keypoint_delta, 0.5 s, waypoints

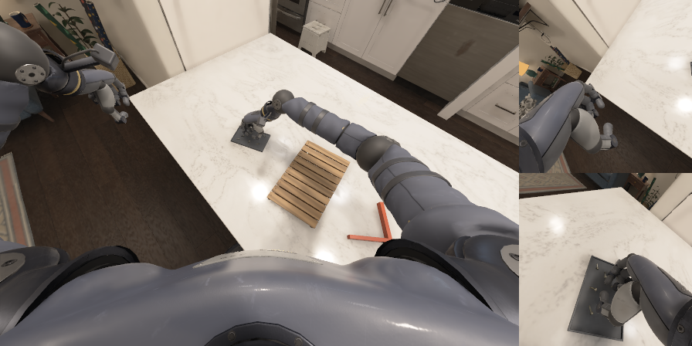R -37 575 473, -9 99 -15, -85 1 53, 4, tips 18 33 107, 18 61 108, 6 43 74, -10 40 66, -21 39 59. L -341 323 347, 0 100 0, 23 0 -97, 18, tips 17 -24 106, 17 -70 108, 6 -44 74, -10 -40 66, -22 -39 59. Base. Camera 596, 0 89 47, 100 0 0

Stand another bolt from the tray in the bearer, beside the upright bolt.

R492526483497500501498499502i500500500m500500500r500500500l500500501 L500500500499500504501500495t500500500i500500500m500500500r500500499l500500500 B500500500
